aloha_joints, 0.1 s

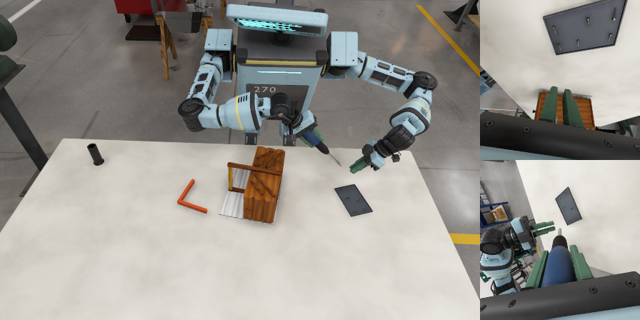R joints 104 15 -76 106 84 -60 90, 410 134 1041, -1 69 -73, 0 -73 -69, 34. L joints 73 76 -60 111 110 -67 107, 415 305 907, 0 -58 -82, 99 -12 9, 11. Torso joints 436. Base. Camera 1283 -98 1823, -70 -4 -71, -5 100 0
[1.268, 1.328, -1.045, 1.946, 1.916, -1.161, 1.863, 0.10, 1.809, 0.256, -1.323, 1.859, 1.474, -1.055, 1.563, 0.31, 0.436, 0.000, 0.000, 0.000]

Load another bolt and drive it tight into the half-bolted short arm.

[1.310, 1.307, -1.084, 1.929, 1.852, -1.192, 1.629, 0.10, 1.900, 0.293, -1.295, 1.883, 1.573, -1.190, 1.574, 0.01, 0.435, 0.000, 0.000, 0.000]
